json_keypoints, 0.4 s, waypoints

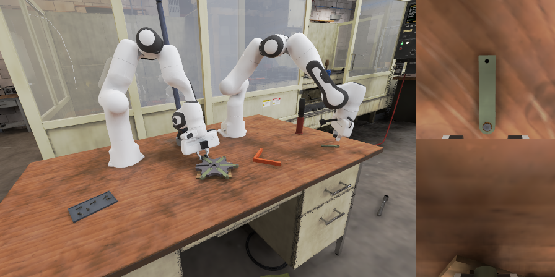R 310 -12 34, 26 4 -96, -2 100 3, 17. L 565 671 60, -13 -13 -98, -73 69 0, 34. Camera 1143 -393 473, -84 42 -35, 47 88 -6
{"right": {"points": [278.9, -16.8, 149.4, 310.5, -30.7, 33.0, 309.6, 6.3, 34.2]}, "left": {"points": [580.3, 687.0, 178.3, 545.3, 689.8, 60.4, 584.5, 652.7, 60.2]}}

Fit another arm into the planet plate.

{"right": {"points": [278.7, -12.4, 146.7, 310.3, -21.9, 30.9, 309.9, -1.5, 30.9]}, "left": {"points": [580.2, 687.0, 178.3, 545.3, 689.9, 60.5, 584.5, 652.8, 60.3]}}
